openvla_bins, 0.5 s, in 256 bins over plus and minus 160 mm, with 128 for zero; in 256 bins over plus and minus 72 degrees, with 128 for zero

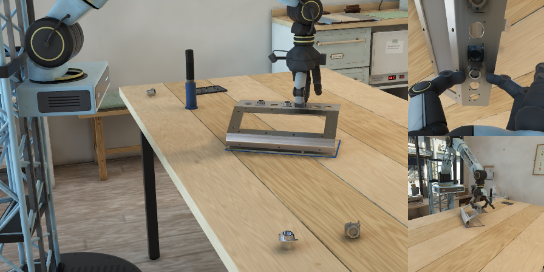R 294 -96 1792, 3 95 30, 31 -30 90, 40, tips 0 -33 158, 30 124 157, 0 31 160, -30 122 159. Camera 579, -3 -95 -31

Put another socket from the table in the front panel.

128 114 123 128 128 128 70 128 128 128 128 128 128 128 128 128 128 128 128
